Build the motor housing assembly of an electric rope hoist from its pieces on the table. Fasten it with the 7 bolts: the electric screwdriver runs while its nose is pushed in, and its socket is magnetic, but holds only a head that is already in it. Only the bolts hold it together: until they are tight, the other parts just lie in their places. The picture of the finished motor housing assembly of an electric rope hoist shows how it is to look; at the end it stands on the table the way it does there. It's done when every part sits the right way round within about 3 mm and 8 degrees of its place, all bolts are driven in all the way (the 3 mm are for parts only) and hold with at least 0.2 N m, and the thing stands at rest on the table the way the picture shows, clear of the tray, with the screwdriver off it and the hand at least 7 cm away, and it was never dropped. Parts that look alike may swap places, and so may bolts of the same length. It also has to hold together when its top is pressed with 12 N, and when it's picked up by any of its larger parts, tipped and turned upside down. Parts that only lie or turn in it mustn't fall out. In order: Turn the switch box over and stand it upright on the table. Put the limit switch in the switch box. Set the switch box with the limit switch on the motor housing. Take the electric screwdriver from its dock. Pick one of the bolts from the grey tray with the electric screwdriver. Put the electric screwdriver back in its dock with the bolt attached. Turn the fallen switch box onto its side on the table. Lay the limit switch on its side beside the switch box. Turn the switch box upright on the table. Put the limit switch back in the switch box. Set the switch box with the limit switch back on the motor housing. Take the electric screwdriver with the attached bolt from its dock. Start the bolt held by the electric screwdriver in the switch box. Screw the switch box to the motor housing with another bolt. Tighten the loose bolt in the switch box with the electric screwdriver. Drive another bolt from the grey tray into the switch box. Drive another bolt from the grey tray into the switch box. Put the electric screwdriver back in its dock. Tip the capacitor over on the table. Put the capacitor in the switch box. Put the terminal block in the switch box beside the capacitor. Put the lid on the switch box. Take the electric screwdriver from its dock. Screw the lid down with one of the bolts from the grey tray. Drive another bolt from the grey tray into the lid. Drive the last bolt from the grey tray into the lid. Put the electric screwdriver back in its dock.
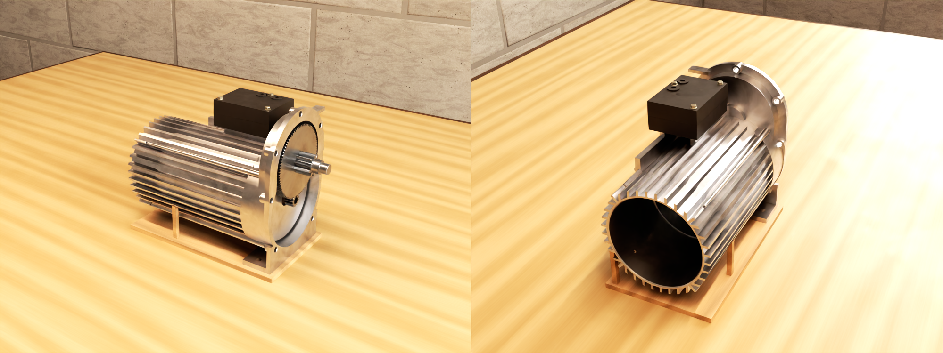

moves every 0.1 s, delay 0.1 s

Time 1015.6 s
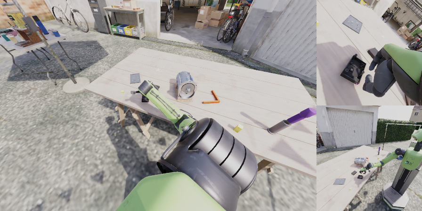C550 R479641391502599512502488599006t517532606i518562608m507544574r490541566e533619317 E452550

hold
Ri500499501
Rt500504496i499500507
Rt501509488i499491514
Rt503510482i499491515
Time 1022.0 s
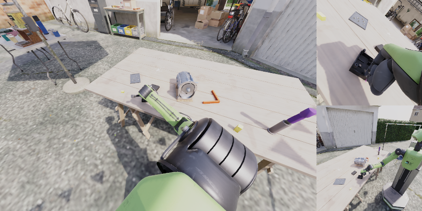C550 R477649390499600510500490600000t521544581i517550625m507544574r490541566e533622315 E452550

hold
hold
Ri500497499
hold
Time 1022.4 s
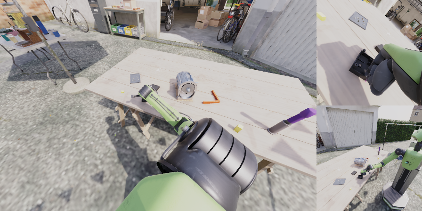C550 R477649390499600510500490600000t521544581i517549625m507544574r490541566e533622315 E452550

R500498500
R500494499
R500488500501501500500i500499500
R500483500i500501500
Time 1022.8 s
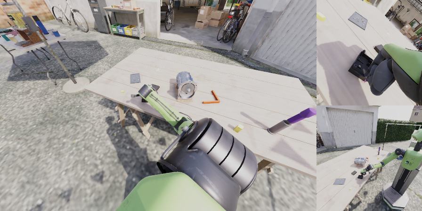C550 R477648389500600510501490600000t521544580i517547624m507544574r490541566e533621315 E452550

R504480499502501498500
R511480498502501497500
R519482497503503496500
R523484497504503496500i500502501
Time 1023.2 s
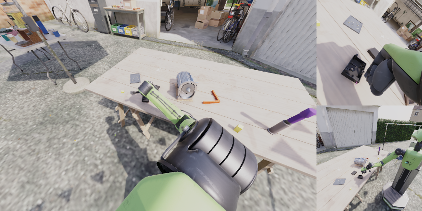C550 R481639389503599513502487599000t521544580i518545624m507544574r490541566e534619317 E452550

R518489498503502497500
R508496499
R501499500
hold
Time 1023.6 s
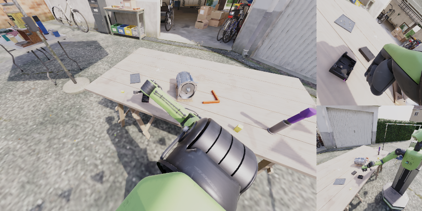C550 R487635388507598516504484599000t521544580i518547624m507544574r490541566e541617318 E452550

hold
hold
R500500500500500500500
hold
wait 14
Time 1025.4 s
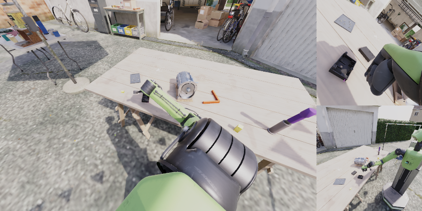C550 R487635388507598516504484599000t521544580i518547624m507544574r490541566e541617318 E452550

hold
hold
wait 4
Ri499501500
Rt500500509i499511503m499500505
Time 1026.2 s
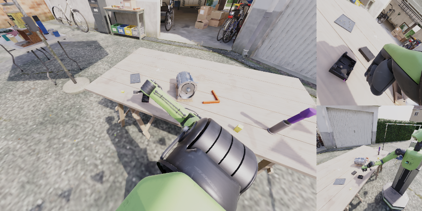C550 R487635388507598516504484599000t521544580i518547624m507544574r490541566e541617318 E452550

Rt498490531i498526505m498502523
Rt495465542i501545502m498525543
Rt495447530i504541499m501557542
Rt497460512i506531496m501557524
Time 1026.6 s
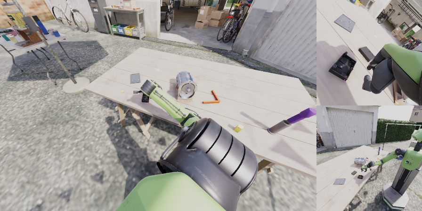C550 R487635388507598516504484599032t517523620i517581629m505557612r490541566e541617318 E452550

Rt499478499m501530505
Rt500491498i504509497m501513499
hold
Ri501503499
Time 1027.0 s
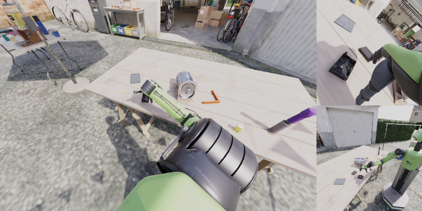C550 R487635388507598516504484599096t515489623i523603625m506604626r490541566e541617318 E452550

hold
R500499499
R500494499e500495500
R500486500e500486500
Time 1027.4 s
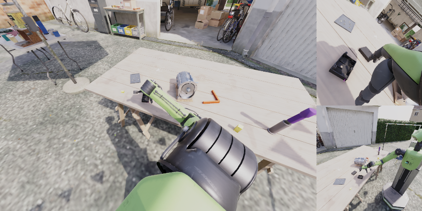C550 R487635388507598516504484599096t515487623i524605625m507607625r490541566e541617318 E452550

R500479500e500479500
R500478500e500478500
R500482500e500481500
R500489500
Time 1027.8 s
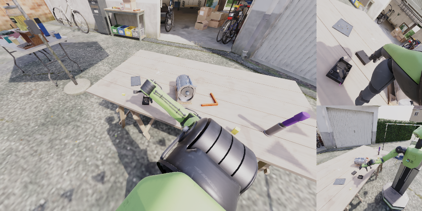C550 R487635388507598516504484599096t515487623i524605624m507607625r490541566e541618318 E452550

hold
hold
hold
hold
hold
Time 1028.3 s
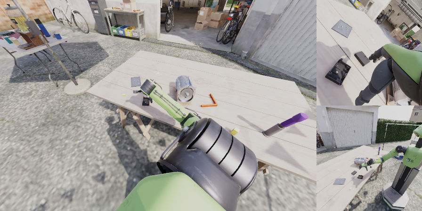C550 R487635388507598516505484599096t515487623i524605624m507607625r490541566e540617318 E452550

B501500501
R498500500 B506500508
R490500499499497501500 B516500521
R479500499498494501500 B528501537
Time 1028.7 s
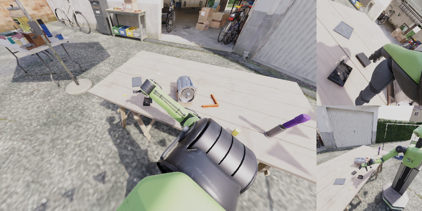C550 R485634389506599516504484599096t515487623i524605624m507607625r490541566e541617318 E452550

R471500499498493502500 B538502551
R470500498498493502500 B545502560
R475498496498493502500 B551503566
R482498496499495501500 B553503570
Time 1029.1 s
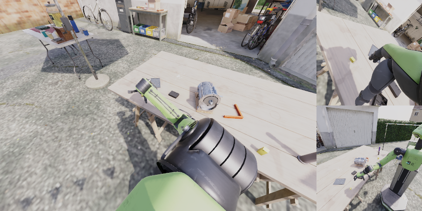C550 R475634387502599514494487599096t515487623i524605624m507607625r490541566e536619315 E452550

R487500498499496501500 B553504570
R493500499 B551503567
R501499499500500500500 B545503558
R511499500501503500500 B537502548
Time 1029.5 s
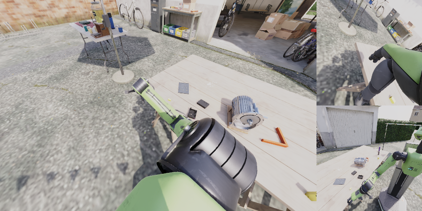C550 R471634386501599513490488599096t515487623i524605624m507607625r490541566e532620314 E452550

R518499500501505499500 B528501535
R525499501502506499500 B517501521
R528500502502507498500 B505501509
R527500502502507498500 B492501503
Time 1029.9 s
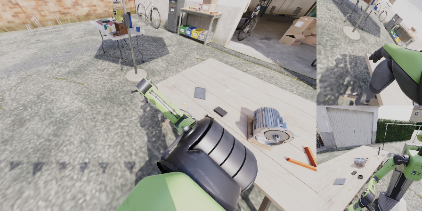C550 R479634387504599514497486599096t515487623i524605624m507607625r490541566e534619317 E452550

R519499500501505499500 B480500505
B469500512
R498499498500499501500 B460500516
R494499498500498501500 B451500518
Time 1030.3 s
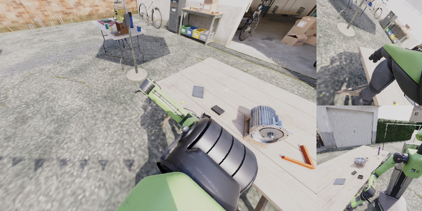C550 R485635388506599515503485599096t515487623i524605624m507607625r490541566e538617319 E452550

R494498498500498501500 B444499520
R495498498499498501500 B439499522
R496499499 B436499521
B435499521
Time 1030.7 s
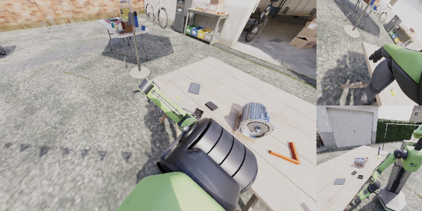C550 R482634388505599515500485599096t515487623i524605624m507607625r490541566e535618320 E452550

B437499521
B442499520
R501500501500500500500 B449499518
R503501502 B456499515
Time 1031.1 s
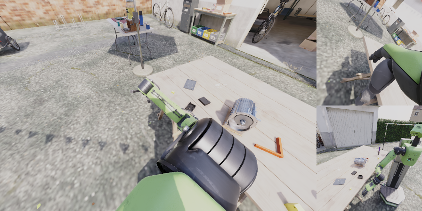C550 R481634388505599515500485599096t515487623i524605624m507607625r490541566e534618320 E452550

R505501502500501499500 B465499511
R506501502500502500500 B476499507
R507502502501502500500 B488500503
R507502503500502499500
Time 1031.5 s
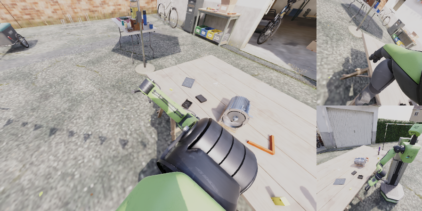C550 R484634388505599516503484599096t515487623i524605624m507607625r490541566e537618319 E452550

R507502502500502499500
R505501501
R503499500500501500500
hold
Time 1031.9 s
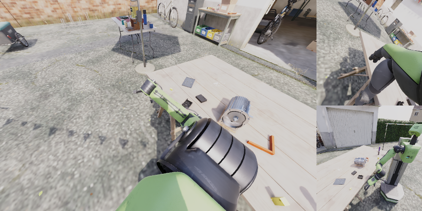C550 R487635388507598516505483598096t515487623i524605624m507607625r490541566e541617318 E452550

R500500500
hold
R499500500
hold
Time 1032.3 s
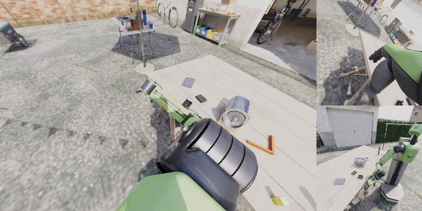C550 R487635388507598516505484599096t515487623i524605624m507607625r490541566e541617318 E452550

R499500499500499500500
R500500500500500500500
hold
hold
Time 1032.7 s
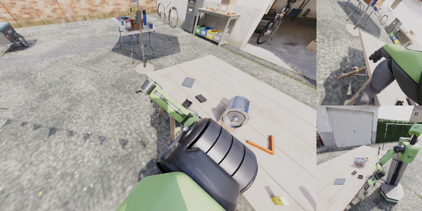C550 R487635389507598516505484599096t515487623i524605624m507607625r490541566e541617318 E452550

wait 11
R500499500
R500498500
R500497500
hold
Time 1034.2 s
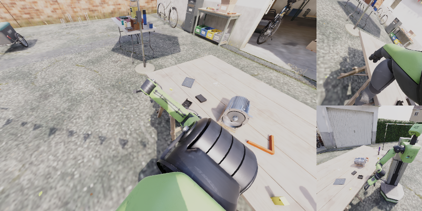C550 R487634389507598516505484599096t515487623i524605624m507607625r490541566e540617319 E452550

hold
hold
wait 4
R503502502500500500500t500510502i500492501m500492500
R510507508501502499500i500488501m500488500
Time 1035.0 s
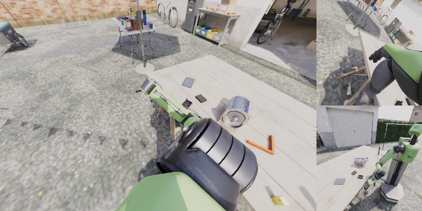C550 R487634389507598516505484598096t515487623i524605624m507607625r490541566e540617319 E452550

R519514514502503499500m500489500
R526519519502504498500t500504500i500499499m500495500
R532520522502505497500i500501499
R534519523503505498500t500505501i500499500m500497500r500500499
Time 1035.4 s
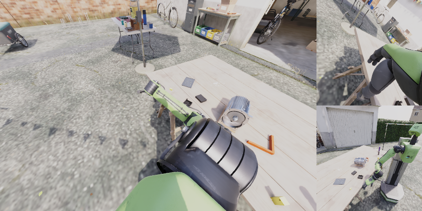C550 R495639395510598518509481598081t515498625i523594626m507594625r490541566e546615319 E452550

R536518522504504498500t500513501i500493500m500492499r500500497
R538517520503504498500t500519500i500490500m500490499
R539515519503504498500t499496499i500502500m500503500r500500501
R540513518503504498500
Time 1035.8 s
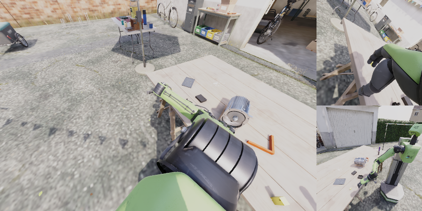C550 R511648404515596521516476596061t516511626i523588626m507587625r490541564e554611320 E452550

R542510518503503497500t500488499
R543507517504503497500
R543506516504503498500
R544504516504503498500
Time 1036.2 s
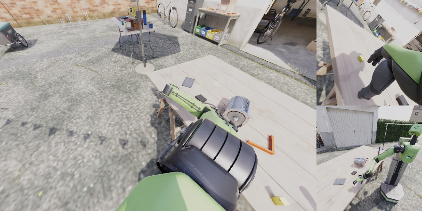C550 R529653413521594526520470593078t515500625i523593626m507593625r490541566e561605320 E452550

R544502515504503498500
R544500515504502498500
R544498514503502497500
R544495513503502497500
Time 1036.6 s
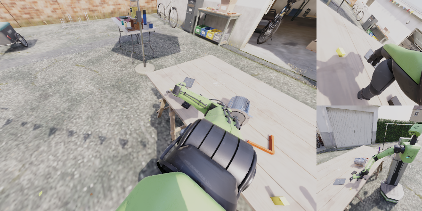C550 R548655420525592530522464591078t515500625i523593626m507593625r490541566e568599321 E452550

R544493513504501498500
R544490513504500498500
R540488511504497498500
R532488510503493498500
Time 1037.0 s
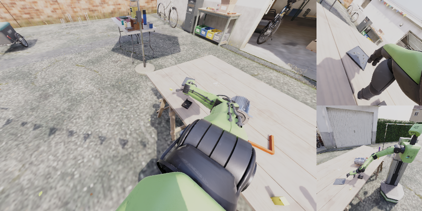C550 R568652426529589535522458588078t515500625i523593626m507593625r490541566e572593322 E452550

R523489508502490498500
R512491505500487498500
R504493502499485498500
R499496500498484498500
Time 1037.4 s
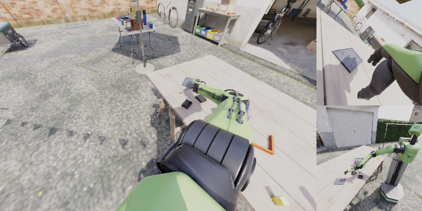C550 R578648430526587542508455589078t515500625i523593626m507593625r490541566e577584323 E452550

R496498498497483499500
R494498495496483500500
R493499492495484500500
R492500490494484500500
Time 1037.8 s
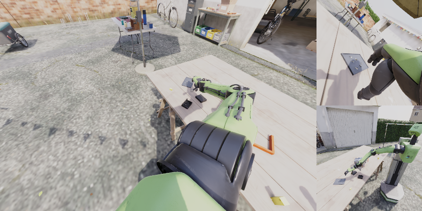C550 R576647429516589544484459590078t515500625i523593626m507593625r490541566e581577323 E452550

R491500488494484500500
R490500487493484500500
R490501485492484500500
R490503483491485500500
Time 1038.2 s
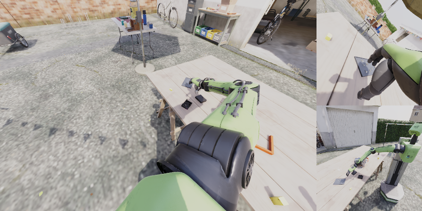C550 R572648423507592538462467586078t515500625i523593626m507593625r490541566e582572324 E452550

R490502482491486500500
R491501481490486501500
R492502479489486501500
R492503477489487501500
